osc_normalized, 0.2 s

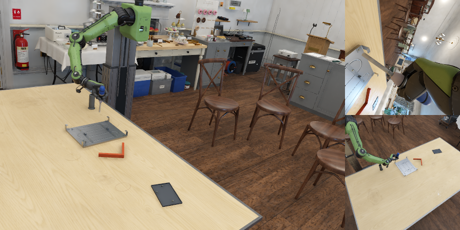R 412 -515 940, 90 -29 -32, 31 95 3, 6, tips 15 36 123, 23 59 124, 6 56 122, -10 43 55. Base. Camera 1862 -1502 1657, -60 69 -40, 70 70 15

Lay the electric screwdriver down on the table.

[-0.007, -0.095, -0.029, 0.066, 0.168, -0.121, 1.00, 0.000, 0.000, 0.000, 0.000, 0.000, 0.000, 0.000, 0.000, 0.000, 0.000, 0.000, 0.000, 0.000, 0.000, 0.000]
